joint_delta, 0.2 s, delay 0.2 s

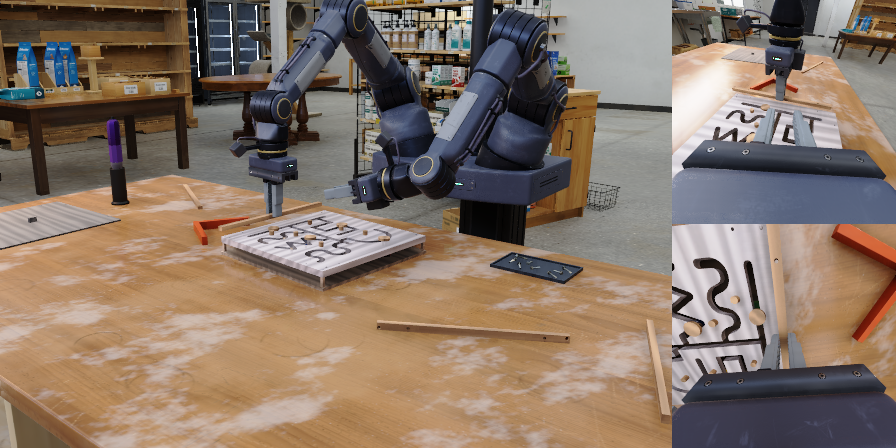R joints -20 62 -29 70 6 53 6, 592 -156 68, 0 0 -100, -9 -100 0, 11. L joints 5 63 -2 81 70 63 39, 568 -2 127, 10 -96 -26, -99 -10 0, 26. Torso joints 504. Base. Camera 1578 830 431, -74 -61 -27, -63 77 0

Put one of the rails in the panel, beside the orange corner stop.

R502501502501501496498489 L500501500498500500502500 B500500500
